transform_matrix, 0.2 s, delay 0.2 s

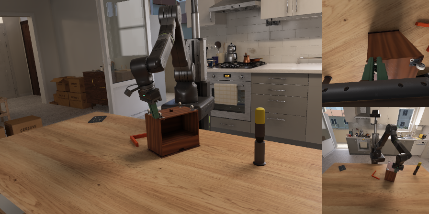R 607 76 198, -23 10 -97, -52 -85 4, 6. Base. Camera 1608 633 503, -86 -45 -23, -45 89 -7
matrix: 0.823 -0.520 -0.227 0.607 -0.512 -0.853 0.096 0.076 -0.244 0.037 -0.969 0.198; gripper: 0.006
base: 0.000 0.000 0.000

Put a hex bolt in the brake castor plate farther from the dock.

matrix: 0.823 -0.520 -0.229 0.607 -0.512 -0.854 0.096 0.076 -0.245 0.038 -0.969 0.197; gripper: 0.021
